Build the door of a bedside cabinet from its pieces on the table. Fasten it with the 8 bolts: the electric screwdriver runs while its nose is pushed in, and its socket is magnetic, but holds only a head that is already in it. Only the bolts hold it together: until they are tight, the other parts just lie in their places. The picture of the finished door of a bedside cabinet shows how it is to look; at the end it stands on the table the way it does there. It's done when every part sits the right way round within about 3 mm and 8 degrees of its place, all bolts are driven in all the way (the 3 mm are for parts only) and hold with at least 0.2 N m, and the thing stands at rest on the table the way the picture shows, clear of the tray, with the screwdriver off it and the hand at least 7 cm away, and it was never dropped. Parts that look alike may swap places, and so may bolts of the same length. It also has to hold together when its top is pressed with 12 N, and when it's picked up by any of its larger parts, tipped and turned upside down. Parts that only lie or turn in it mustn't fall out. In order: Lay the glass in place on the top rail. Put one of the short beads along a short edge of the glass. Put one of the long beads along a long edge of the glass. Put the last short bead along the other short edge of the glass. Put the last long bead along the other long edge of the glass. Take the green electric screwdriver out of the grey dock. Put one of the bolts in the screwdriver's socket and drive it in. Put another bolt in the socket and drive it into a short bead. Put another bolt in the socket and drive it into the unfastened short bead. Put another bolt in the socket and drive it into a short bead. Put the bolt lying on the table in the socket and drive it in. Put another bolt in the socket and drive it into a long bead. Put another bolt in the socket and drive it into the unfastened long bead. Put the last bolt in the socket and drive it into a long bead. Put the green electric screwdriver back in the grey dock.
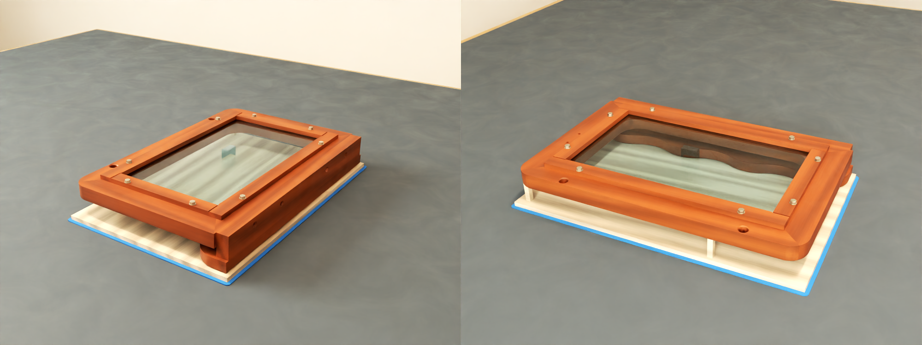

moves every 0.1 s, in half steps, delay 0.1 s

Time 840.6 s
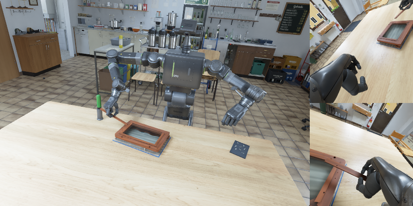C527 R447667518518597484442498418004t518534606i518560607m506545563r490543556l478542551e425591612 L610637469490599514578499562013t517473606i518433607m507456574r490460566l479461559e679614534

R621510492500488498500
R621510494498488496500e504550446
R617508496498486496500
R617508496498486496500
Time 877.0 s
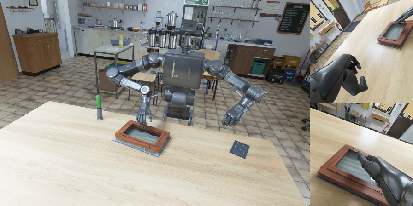C527 R500672514530595487459500409000t565595580i523580605m505584611r487578606l469567591e431617586 L610638469490599514578499562013t517473606i518433607m507456574r490460566l479461559e679614534

hold
hold
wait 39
Re503512508
Re511530521
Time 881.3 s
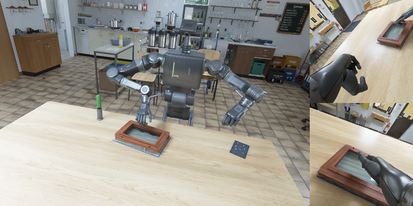C527 R500672514530595487459500409000t564596579i523581605m505584611r487578605l468568591e431617587 L610638469490599514578499562013t517473606i518433607m507456574r490460566l479461559e679614534

Re516546531
Re522552534
Re526554536
Re530556536
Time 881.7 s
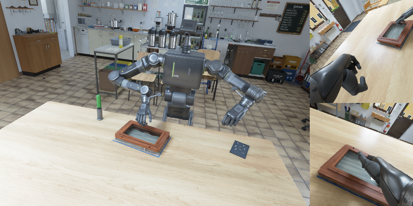C527 R501672514530595487459500409000t564596579i523581605m505584611r487578605l468568591e435626593 L610638469490599514578499562013t517473606i518433607m507456574r490460566l479461559e679614534

Re536558537
Re540562537
Re548564537
Re556566536
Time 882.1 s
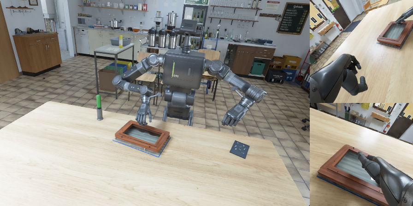C527 R500672514530595487459500409000t564596579i523581605m505584611r487578605l468568591e442638600 L610638469490599514578499562013t517473606i518433607m507456574r490460566l479461559e679615534

Re564566536
Re572566533
Re580564532
Re588564528
